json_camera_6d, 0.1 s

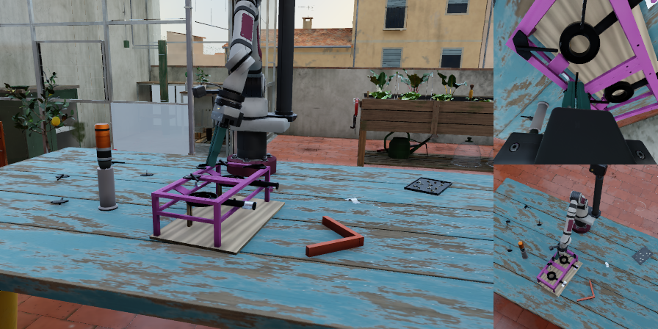R -86 -8 1014, -29 95 11, 39 22 -90, 2. Camera 364, 1 -97 -24
{"arm": {"position": [-0.086, -0.008, 1.014], "rotation": [0.877, 0.215, 0.430, 0.385, 0.221, -0.896], "gripper": 0.002}}

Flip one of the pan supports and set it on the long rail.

{"arm": {"position": [-0.092, -0.001, 1.012], "rotation": [0.881, 0.189, 0.434, 0.390, 0.227, -0.892], "gripper": 0.000}}
